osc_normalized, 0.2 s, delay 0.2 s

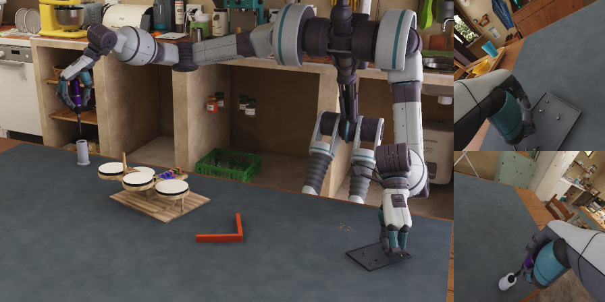R 585 -829 1004, 1 5 -100, 72 -70 -3, 23, tips 23 37 152, 33 78 154, 9 83 154. L 753 330 789, 4 -2 -100, -88 -47 -3, 0, tips 24 -45 133, 27 -72 135, 8 -54 93. Base. Camera 2017 472 1547, -84 -41 -37, -44 90 0

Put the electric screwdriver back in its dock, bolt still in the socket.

[0.001, -0.008, -0.108, 0.000, 0.000, 0.000, 0.86, 0.000, 0.000, 0.000, 0.000, 0.000, 0.000, 0.000, 0.000, 0.000, 0.000, 0.000, 0.000, 0.000, 0.000, 0.000, 1.00, 0.000, 0.000, 0.000, 0.000, 0.000, 0.000, 0.000, 0.000, 0.000, 0.000, 0.000, 0.000]
